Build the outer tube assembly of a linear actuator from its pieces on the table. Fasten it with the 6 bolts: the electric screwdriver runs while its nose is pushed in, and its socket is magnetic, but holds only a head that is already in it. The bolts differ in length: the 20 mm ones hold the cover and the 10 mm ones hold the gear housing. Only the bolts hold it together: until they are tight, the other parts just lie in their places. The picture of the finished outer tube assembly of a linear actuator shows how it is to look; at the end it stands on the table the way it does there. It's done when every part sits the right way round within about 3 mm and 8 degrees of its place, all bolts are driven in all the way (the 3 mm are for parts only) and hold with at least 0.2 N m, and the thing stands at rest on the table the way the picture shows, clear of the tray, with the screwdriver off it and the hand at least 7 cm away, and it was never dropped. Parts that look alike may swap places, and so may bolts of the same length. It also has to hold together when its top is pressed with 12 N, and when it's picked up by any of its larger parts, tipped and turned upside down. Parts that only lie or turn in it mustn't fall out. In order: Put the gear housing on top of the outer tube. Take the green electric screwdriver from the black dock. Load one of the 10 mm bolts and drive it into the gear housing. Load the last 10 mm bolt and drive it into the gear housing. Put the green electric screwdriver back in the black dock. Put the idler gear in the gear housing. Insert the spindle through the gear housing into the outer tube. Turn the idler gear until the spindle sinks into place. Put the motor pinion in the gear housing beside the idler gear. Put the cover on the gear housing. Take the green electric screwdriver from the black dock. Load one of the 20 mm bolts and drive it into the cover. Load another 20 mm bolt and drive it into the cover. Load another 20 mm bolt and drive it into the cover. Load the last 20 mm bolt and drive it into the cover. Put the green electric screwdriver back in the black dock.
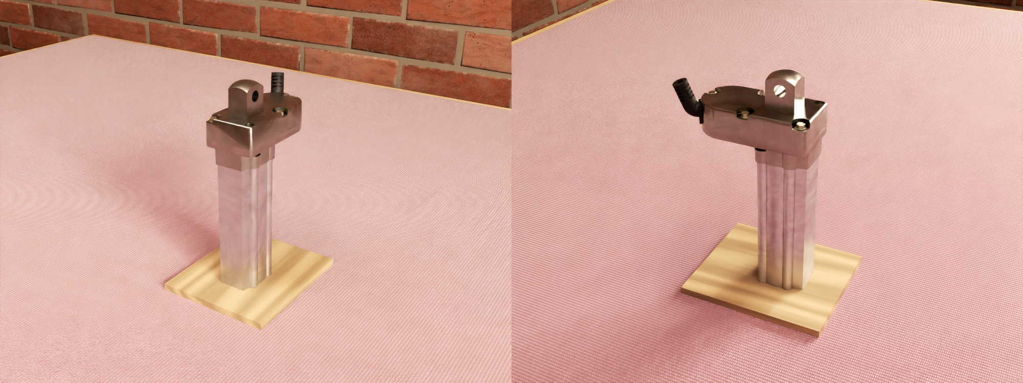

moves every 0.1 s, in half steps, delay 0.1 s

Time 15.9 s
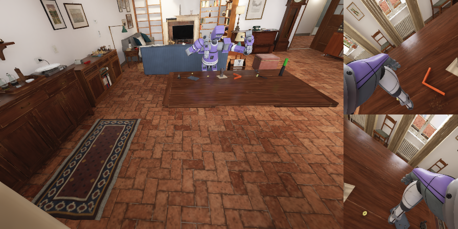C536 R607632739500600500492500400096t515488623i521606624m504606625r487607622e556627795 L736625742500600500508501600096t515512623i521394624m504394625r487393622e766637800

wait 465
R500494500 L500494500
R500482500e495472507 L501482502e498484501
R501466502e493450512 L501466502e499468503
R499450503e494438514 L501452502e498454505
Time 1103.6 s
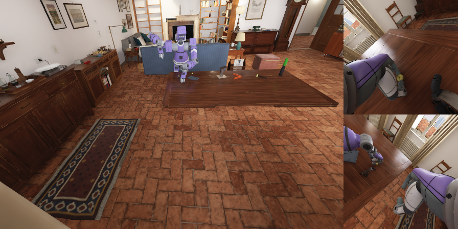C536 R459639770500600500519500402017t517525606i517569607m506544574r490540566e418578858 L525705706500600499534501594007t517469606i518437607m507456568r490459560e575663792

hold
hold
hold
hold
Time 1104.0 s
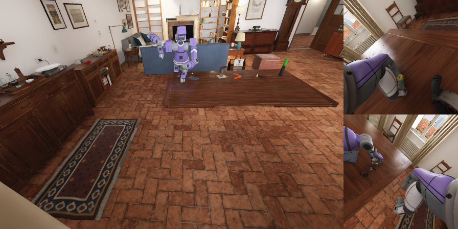C536 R459639770500600500519500402017t517525606i517569607m506544574r490540566e418578858 L525705706500600499534501594007t518469606i518437607m507456568r490459560e575663792

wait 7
Lt499498500
hold
hold
hold
hold
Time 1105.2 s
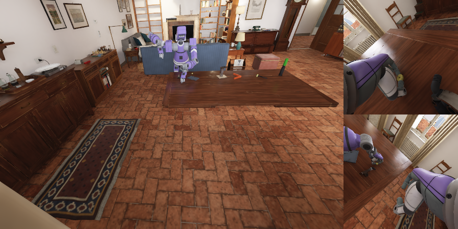C536 R459639770500600500519500402017t517525606i517569607m506544574r490540566e418578858 L525705706500600499534501594007t517468606i518437607m507456568r490459560e575663792

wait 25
Lt501498499
hold
hold
hold
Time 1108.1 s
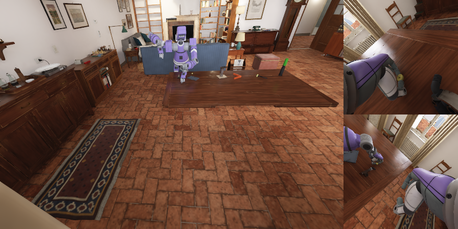C536 R459639770500600500519500402017t517525606i517569607m506544574r490540566e418578858 L525705706500600499534501594007t518468606i518437607m507456568r490459560e575663792

hold
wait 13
L500498500
L500484500t499499500
L502464499
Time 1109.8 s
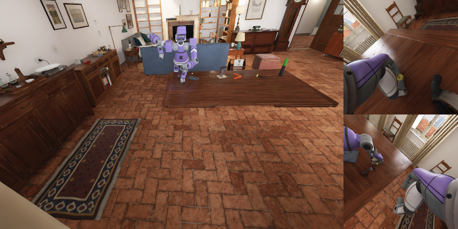C536 R459639770500600500519500402017t517525606i517569607m506544574r490540566e418578858 L525705707500600499534501594007t518468606i518436607m507456568r490459560e575663792

L506440499r500500501
L516424501500498500500
L544430507500494500500m500500501
L575448516500492500500
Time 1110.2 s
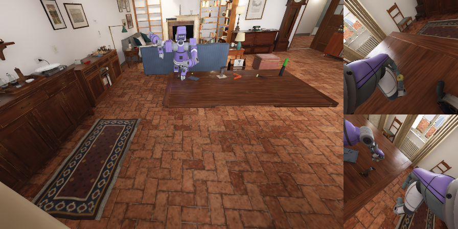C536 R459639770500600500519500402017t517525606i517569607m506544574r490540566e418578858 L526696706500600498534501594007t517469606i518436607m507456568r490459561e578660790

L592468519500492500500
L599474520500490500500t501499499
L597480519503490501500
L599480520503490501500
